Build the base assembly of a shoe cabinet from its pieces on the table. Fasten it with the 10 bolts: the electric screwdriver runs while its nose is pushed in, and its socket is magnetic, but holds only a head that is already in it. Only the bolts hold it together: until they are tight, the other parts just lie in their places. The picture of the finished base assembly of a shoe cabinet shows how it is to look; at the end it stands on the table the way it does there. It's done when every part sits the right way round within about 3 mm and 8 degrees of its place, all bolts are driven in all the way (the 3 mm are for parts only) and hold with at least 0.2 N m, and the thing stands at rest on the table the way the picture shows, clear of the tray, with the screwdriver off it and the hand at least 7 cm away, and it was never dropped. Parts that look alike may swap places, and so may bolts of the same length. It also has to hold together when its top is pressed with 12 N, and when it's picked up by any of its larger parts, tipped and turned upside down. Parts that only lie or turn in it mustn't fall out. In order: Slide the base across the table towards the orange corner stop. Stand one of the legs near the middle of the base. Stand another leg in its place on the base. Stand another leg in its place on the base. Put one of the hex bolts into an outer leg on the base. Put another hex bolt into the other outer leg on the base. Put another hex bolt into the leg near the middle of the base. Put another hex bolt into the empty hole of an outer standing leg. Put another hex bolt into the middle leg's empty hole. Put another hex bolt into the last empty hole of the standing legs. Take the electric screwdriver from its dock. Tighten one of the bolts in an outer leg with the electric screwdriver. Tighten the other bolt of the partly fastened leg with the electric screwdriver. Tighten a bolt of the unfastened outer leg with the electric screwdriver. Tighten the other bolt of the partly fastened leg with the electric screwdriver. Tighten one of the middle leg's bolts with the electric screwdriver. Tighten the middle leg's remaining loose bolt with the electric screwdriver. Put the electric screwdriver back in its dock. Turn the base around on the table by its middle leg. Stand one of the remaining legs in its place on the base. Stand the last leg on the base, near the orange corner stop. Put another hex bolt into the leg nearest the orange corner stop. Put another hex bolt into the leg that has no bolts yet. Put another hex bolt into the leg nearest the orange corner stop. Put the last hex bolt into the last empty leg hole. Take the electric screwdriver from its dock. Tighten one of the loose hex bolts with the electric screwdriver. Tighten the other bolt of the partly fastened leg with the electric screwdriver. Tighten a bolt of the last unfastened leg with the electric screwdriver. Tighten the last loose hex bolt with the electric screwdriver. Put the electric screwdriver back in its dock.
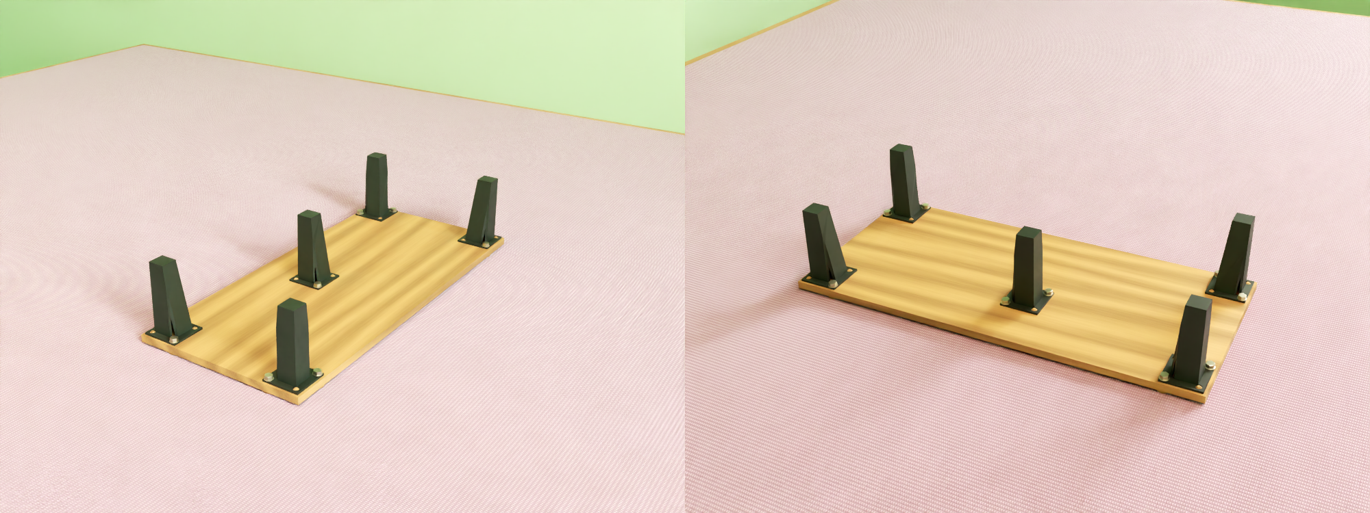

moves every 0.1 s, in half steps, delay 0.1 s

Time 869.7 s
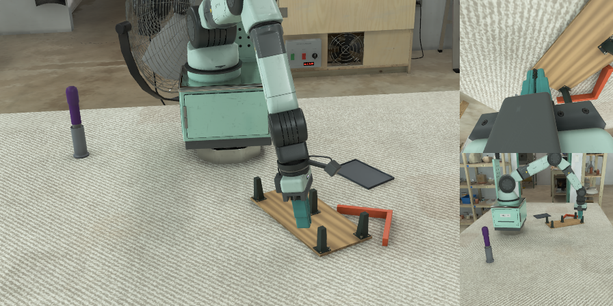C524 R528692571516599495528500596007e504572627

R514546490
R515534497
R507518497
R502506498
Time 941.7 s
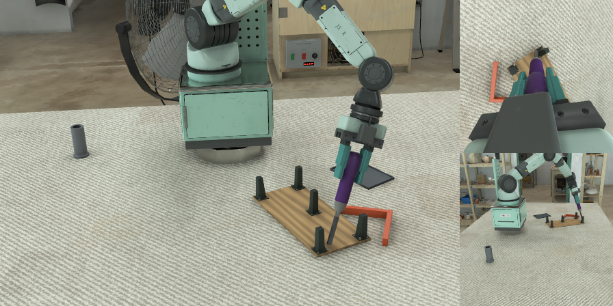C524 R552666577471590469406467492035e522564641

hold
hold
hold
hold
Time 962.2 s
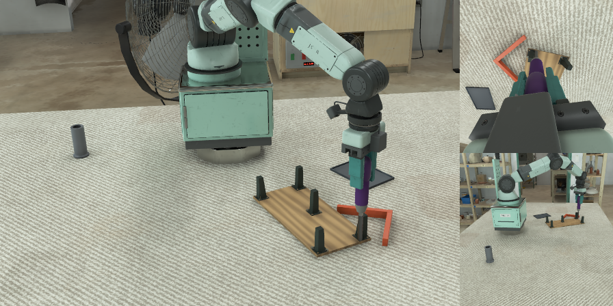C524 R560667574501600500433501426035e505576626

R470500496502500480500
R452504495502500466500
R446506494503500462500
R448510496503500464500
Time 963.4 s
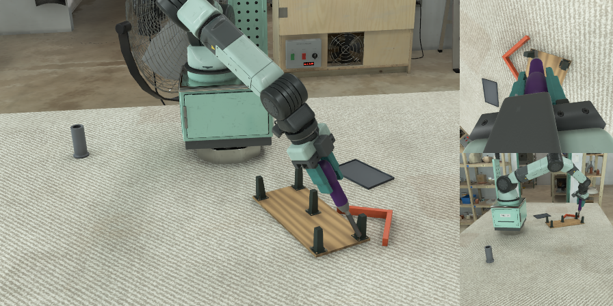C524 R543666572544590503440532427035e468576623

R500498500
hold
hold
hold
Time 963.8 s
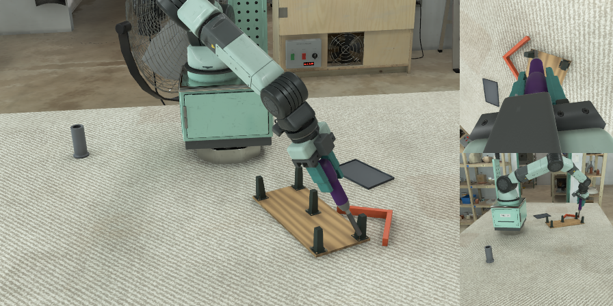C524 R543666572544590503440532427035e468576623

hold
hold
hold
hold
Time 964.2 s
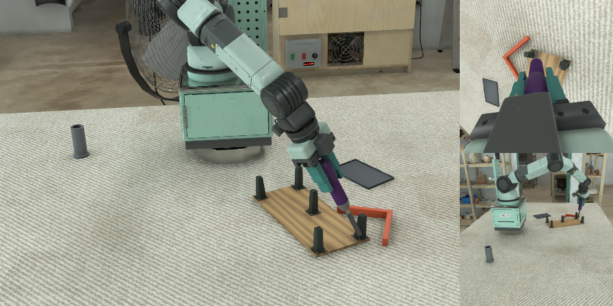C524 R543666572544590503440532427035e468576623

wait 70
R498496500
R496494497
R495484493
R496470491
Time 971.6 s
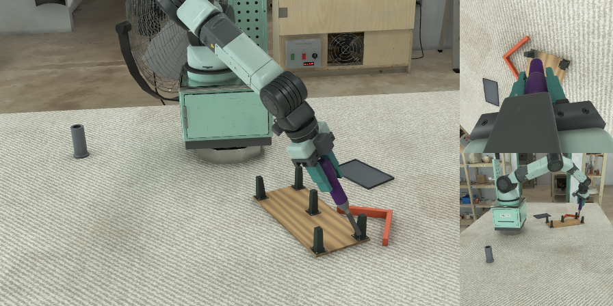C524 R543665572544590503440532427035e468575623

R494456487
R494444487
R501436486
R513434486500500502500
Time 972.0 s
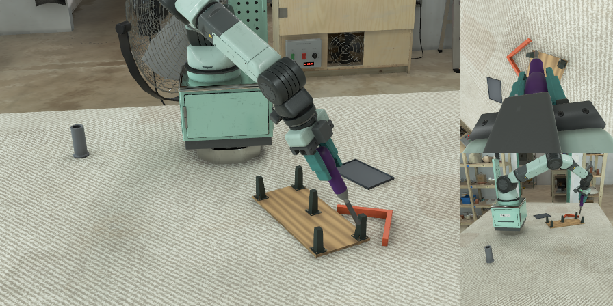C524 R542656569544590503440532427035e467572624

R527434489499500504500e525482507
R534436490499500504500
R538440493499500504500
R540438491497500504500
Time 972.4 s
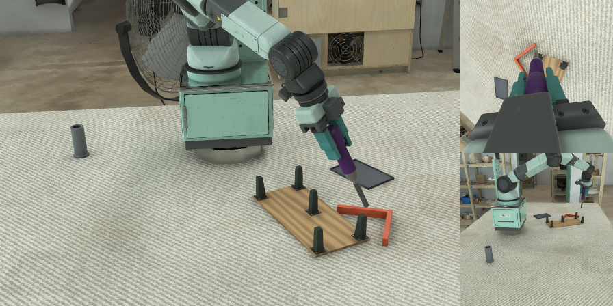C524 R547643567542591503439530427035e472568626

R540440493497500504500
R538440495499500506500
R539442499499500508500
R542442502499500508500
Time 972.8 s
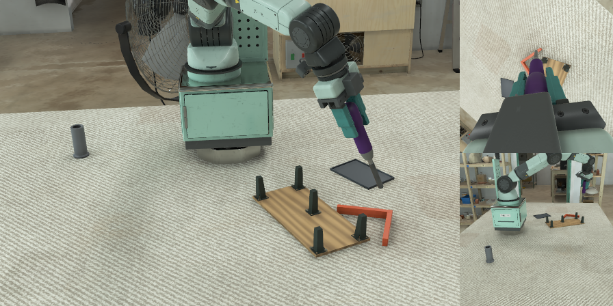C524 R555631566538593502438527426035e481565627

R545446510498500512500
R543456518497500516500
R538482527498500520500
R530512536498500524500
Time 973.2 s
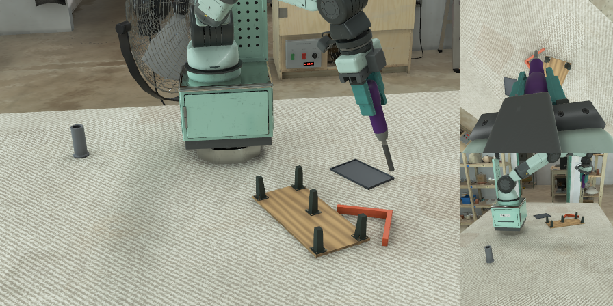C524 R564621568529596501436520426035e493563630

R515550541499500524500
R504576545499500524500
R492594541500500522500
R489600539499500518500e509510496
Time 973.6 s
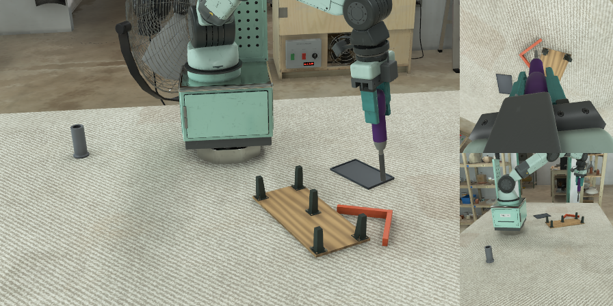C524 R567633577512599500434508426035e501562632

R486596530499500514500
R489590524500500510500
R492572513501500506500
R493560505
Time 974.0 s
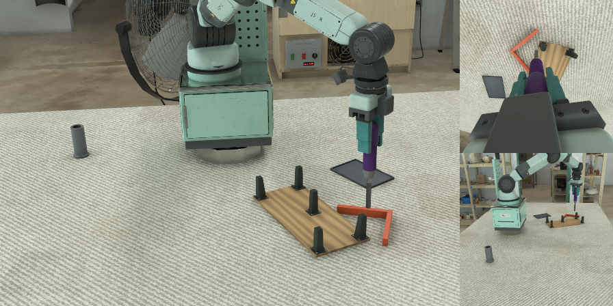C524 R564653583502600500433501426035e503565631

R494542497
R496532497
R498518498
R500510500
